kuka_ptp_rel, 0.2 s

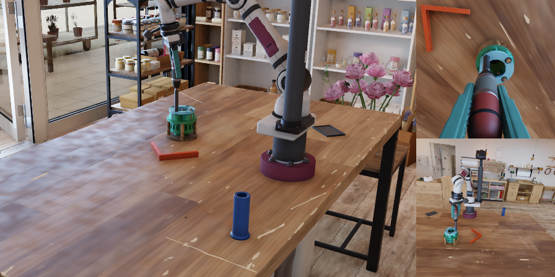R joints 3 35 68 -39 99 100, 449 -54 242, -11 -13 -98, 74 -67 0, 32. Camera -580 1514 665, 47 -82 -33, -86 -51 3

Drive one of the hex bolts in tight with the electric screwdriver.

PTP_REL {A1 0.07, A2 -0.27, A3 -2.23, A4 -1.45, A5 3.30, A6 -1.89}
GRIP(0.3)
